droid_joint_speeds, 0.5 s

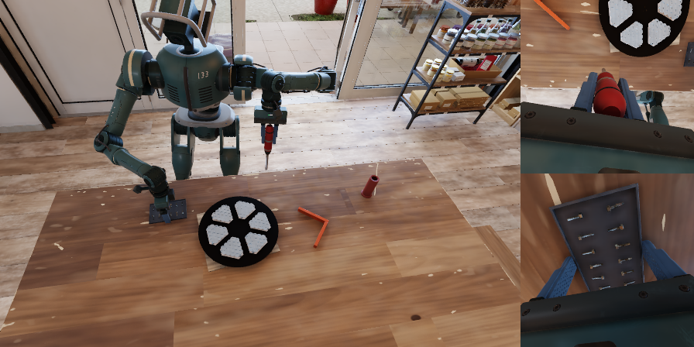R joints 52 20 -64 86 -126 97 132, 470 -76 14, 0 0 -100, -97 -24 0, 96. L joints 128 82 -100 131 -79 98 -130, 343 321 306, 25 0 -97, 0 -100 0, 30. Torso joints 361. Base. Camera 1100 282 983, -66 1 -75, -2 100 4

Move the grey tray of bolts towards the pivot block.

[-0.01, 0.00, -0.01, -0.02, -0.01, -0.02, -0.01, 0.00, 0.00, 0.00, 0.00, 0.00, 0.00, 0.00, 0.00, 1.00, 0.000, 0.000, 0.000, 0.000]
